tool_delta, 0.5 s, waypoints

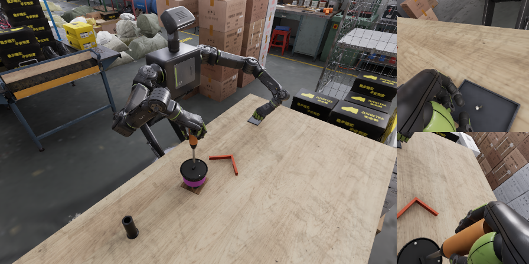R -25 572 664, 3 100 3, 99 -3 14, 28, tips 14 24 124, 23 67 125, 6 67 125, -10 43 56, -21 41 51. L 394 863 1177, -7 98 19, 95 0 32, 2, tips 18 -34 106, 18 -60 108, 6 -43 74, -10 -40 66, -21 -39 60. Base. Camera 884, -1 64 77, 100 1 0

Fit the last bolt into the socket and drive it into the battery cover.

R500500499500500500485t503521494i498488496m500491497r500500500l501499501 L499499501500501503499t500501500i500500500m500500500r500500500l500500500 B500500500
